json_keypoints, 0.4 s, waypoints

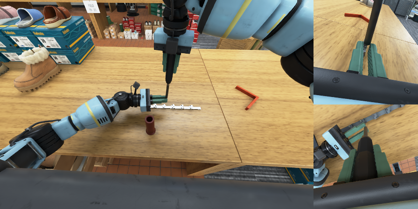R 553 -29 1021, -1 1 -100, -17 -99 -1, 27. L 552 -19 846, 14 -99 -4, -99 -14 0, 10. Base. Camera 203 4 1258, 60 3 -80, 5 -100 0
{"right": {"points": [554.0, -29.5, 1140.9, 557.1, -5.3, 1021.0, 549.1, -51.9, 1020.7]}, "left": {"points": [535.3, 99.7, 851.0, 536.9, -21.1, 846.4, 566.4, -17.0, 846.4]}, "base": [0.0, 0.0, 0.000]}

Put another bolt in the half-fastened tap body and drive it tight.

{"right": {"points": [553.9, -29.7, 1142.1, 554.4, -18.7, 1022.2, 551.0, -38.4, 1022.0]}, "left": {"points": [535.6, 114.5, 854.8, 536.9, -6.0, 844.6, 565.8, -2.1, 844.6]}, "base": [0.0, -0.2, 0.000]}
